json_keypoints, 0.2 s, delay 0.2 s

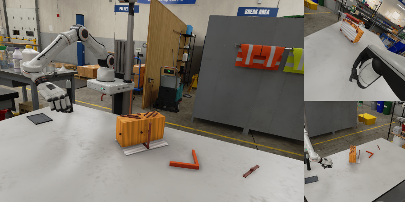R 620 276 92, -17 10 -98, -8 99 11, 0, tips 25 55 154, 26 77 156, 9 62 101, -14 58 90, -30 56 81. Base. Camera 1133 1189 503, -81 -51 -30, -55 83 10
{"arm": {"points": [640.3, 264.6, 209.8, 620.4, 266.6, 91.1, 618.8, 286.4, 93.4], "thumb": [24.5, 55.0, 154.3], "index": [26.3, 76.8, 156.3], "middle": [9.3, 61.8, 100.8], "ring": [-13.6, 57.8, 89.7], "little": [-29.7, 56.1, 81.1]}, "base": [0.0, 0.0, 0.000]}

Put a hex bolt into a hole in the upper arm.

{"arm": {"points": [603.6, 345.8, 243.8, 592.6, 350.2, 123.9, 586.2, 368.9, 126.8], "thumb": [24.7, 55.6, 153.6], "index": [26.3, 76.1, 155.9], "middle": [9.2, 61.7, 100.6], "ring": [-13.7, 58.1, 90.1], "little": [-30.2, 56.2, 81.7]}, "base": [0.0, -0.1, 0.000]}
